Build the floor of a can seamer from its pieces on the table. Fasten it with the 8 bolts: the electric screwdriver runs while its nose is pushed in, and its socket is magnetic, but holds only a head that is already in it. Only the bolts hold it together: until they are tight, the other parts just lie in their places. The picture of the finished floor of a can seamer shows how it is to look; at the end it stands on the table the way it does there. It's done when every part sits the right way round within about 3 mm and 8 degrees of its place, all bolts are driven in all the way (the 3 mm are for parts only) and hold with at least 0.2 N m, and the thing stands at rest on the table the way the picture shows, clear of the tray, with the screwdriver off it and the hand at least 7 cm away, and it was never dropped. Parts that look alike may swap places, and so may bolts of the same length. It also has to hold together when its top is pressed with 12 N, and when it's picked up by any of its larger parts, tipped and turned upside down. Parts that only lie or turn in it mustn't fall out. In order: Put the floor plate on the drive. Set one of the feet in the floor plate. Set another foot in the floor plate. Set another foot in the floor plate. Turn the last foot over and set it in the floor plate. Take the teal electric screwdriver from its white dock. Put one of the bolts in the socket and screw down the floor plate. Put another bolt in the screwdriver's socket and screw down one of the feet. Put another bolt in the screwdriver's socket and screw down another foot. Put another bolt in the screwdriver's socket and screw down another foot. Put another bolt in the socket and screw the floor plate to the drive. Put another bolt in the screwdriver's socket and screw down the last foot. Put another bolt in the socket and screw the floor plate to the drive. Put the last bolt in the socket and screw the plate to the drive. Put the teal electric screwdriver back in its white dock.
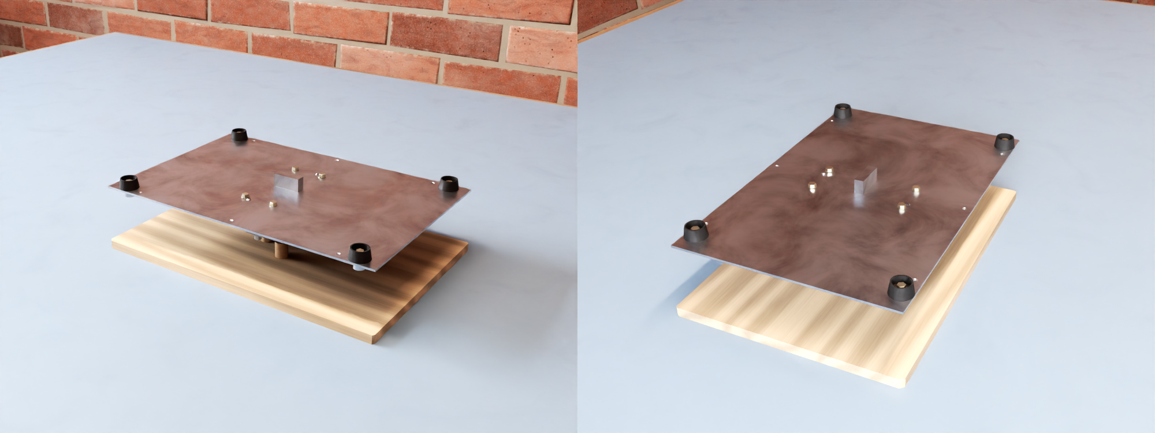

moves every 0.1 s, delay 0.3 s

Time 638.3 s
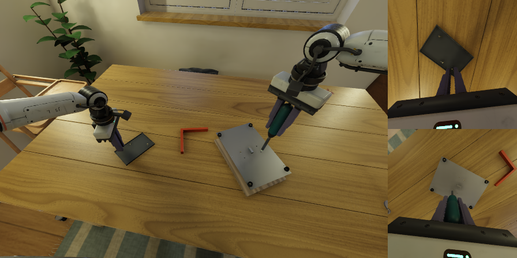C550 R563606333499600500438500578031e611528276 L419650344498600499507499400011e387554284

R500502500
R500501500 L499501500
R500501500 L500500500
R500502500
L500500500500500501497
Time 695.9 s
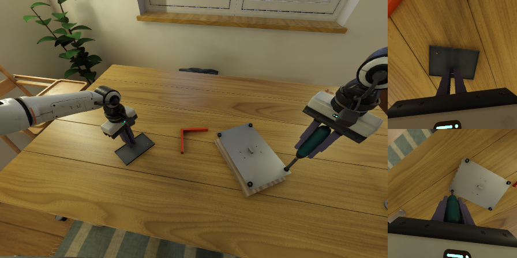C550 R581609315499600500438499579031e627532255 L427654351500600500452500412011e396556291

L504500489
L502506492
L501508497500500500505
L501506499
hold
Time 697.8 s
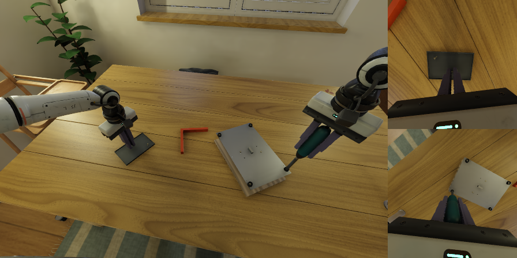C550 R581609315499600500438500579031e627532255 L428650348499600500440500420007e393554289

L499498504501519501500
L499498503500519501500
L500498503501519500500
L501498503501519500500
L500497503501519501500
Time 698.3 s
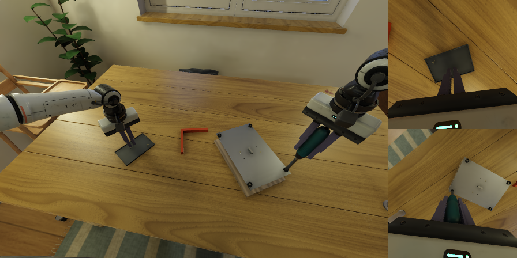C550 R581609315499600500438499579031e627533255 L428650350498600503417500444007e393553290

L501497504501519500500
L500498504501519500500
L500499503501518500500
L500498503502518500500
L500498503501518500500
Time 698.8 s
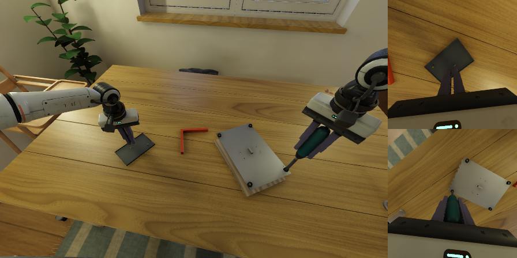C550 R581609315499600500438499579031e627533255 L428649352499600505402500481007e393552289

L500498502501511500500
hold
L500500500500500500500
hold
hold
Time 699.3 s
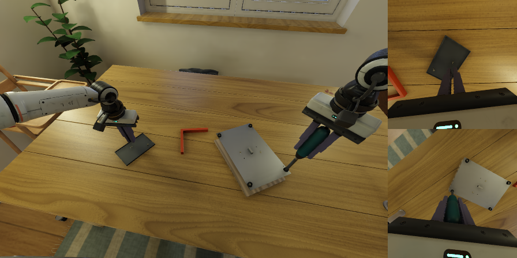C550 R581609315499600500438500579031e627533255 L428648354500600507400500508007e392552289

hold
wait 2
L500500500500505500500
L500499501501512500500
L500498502501516500500
L501498503501517500500
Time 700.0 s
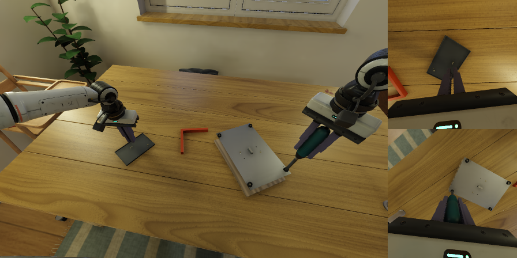C550 R581609315499600500438499579031e627533255 L428648354500600507400500509007e392552289

L500498503501512500500
L500499501500505500500
L500500500500501500500
hold
hold
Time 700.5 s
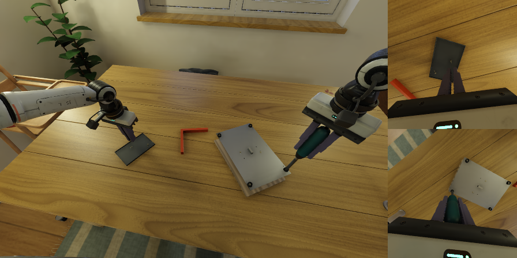C550 R581609315499600500438499579031e627533255 L428647355502600508406500533007e392552288

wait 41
R500501500 L498506497
R500502501 L496513493499500500500
L497515492
R499501500 L499513494499499501500
R499501498 L500510497
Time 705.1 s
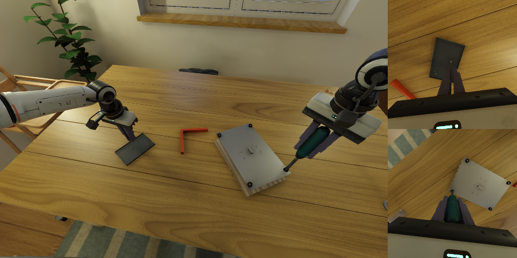C550 R581609315499600500438499579031e627533255 L428648354502600508406499533007e391553288

L500509499500500500493
R501502498 L500506500
R502502499
R502502500
R502502502
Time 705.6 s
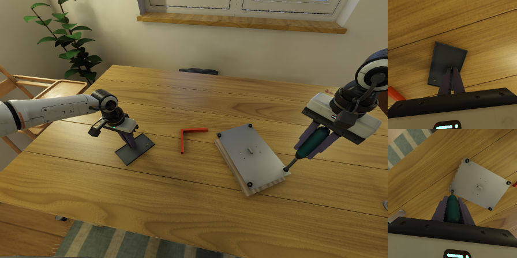C550 R581609315500600501438499579031e627533255 L427655352502600507405499533007e392556288

R500502502
hold
R498502500
R498502499
R499502499
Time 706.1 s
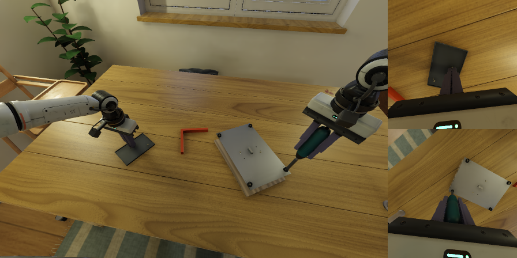C550 R581609315499600500438500579031e627533255 L427655352502600507406499533001e392556288

R501502499
R501503499
R500505499
R500506499
R500506499
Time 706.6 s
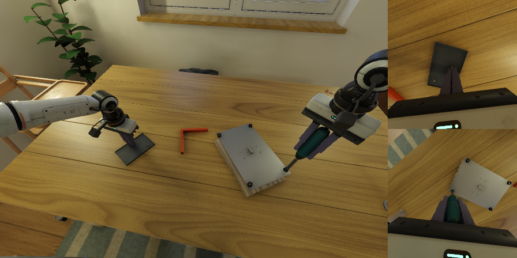C550 R581610315500600500438499579031e627533255 L427655352502600507406499533001e392556288

R500506499
hold
hold
hold
hold
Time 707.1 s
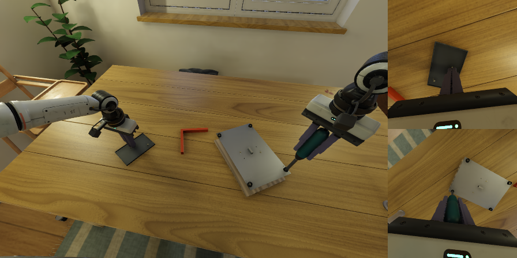C550 R581610315499600501438499579031e627533255 L428655352502600507406499533001e392556288

R500505499
hold
hold
R501505499
hold
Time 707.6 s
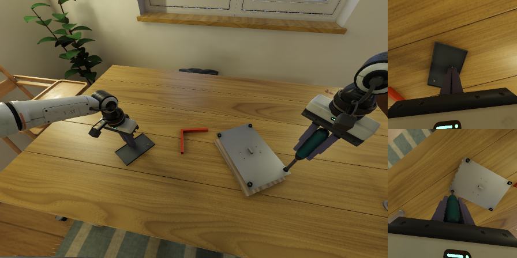C550 R581611314499600501438499579031e627533255 L428655352502600507406499533001e392556288

R501505499
hold
R501506499
hold
hold
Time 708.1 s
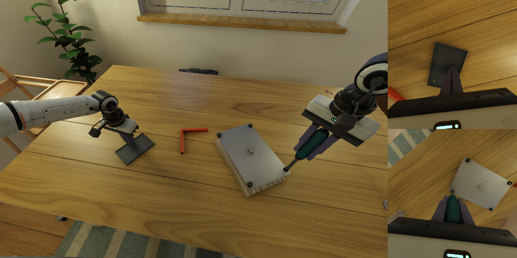C550 R581611314499600501438499579031e627533255 L428655352502600507406499533001e392556288

R500506498
hold
hold
hold
hold
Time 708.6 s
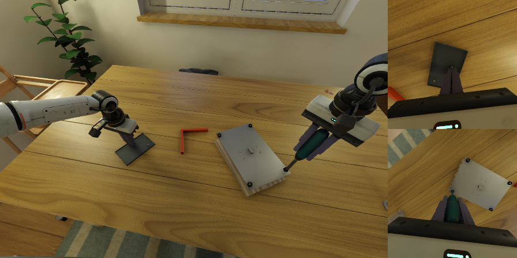C550 R581611314499600501438499579031e627534255 L428655352502600507406499533001e392556288

hold
hold
hold
R501506499
hold
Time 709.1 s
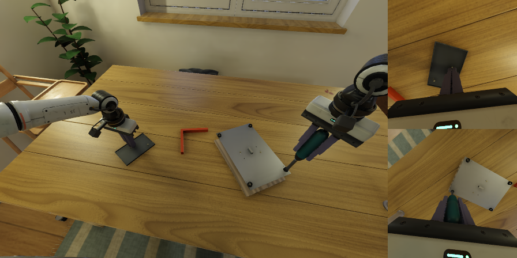C550 R581611314499600501438499579031e627534255 L428655352502600507406499533001e392556288

R501505498
hold
hold
hold
hold
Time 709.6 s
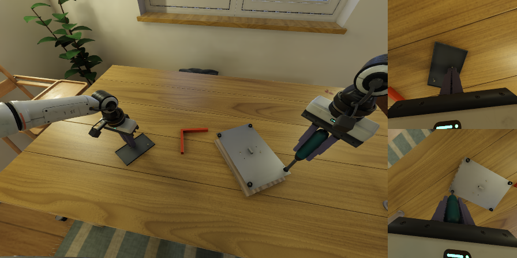C550 R581611314499600501438499579031e627534254 L428655352502600507406499533001e392556288

hold
hold
hold
hold
hold
